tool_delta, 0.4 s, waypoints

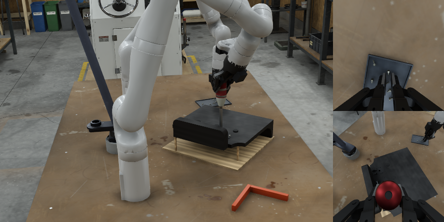R 171 545 1519, -31 82 48, 85 1 53, 37. L 219 785 2031, 0 100 0, 50 0 -86, 10. Camera 814, -2 38 92, 100 4 0

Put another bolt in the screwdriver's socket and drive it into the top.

R505500491500500500490 L500500502500500500499
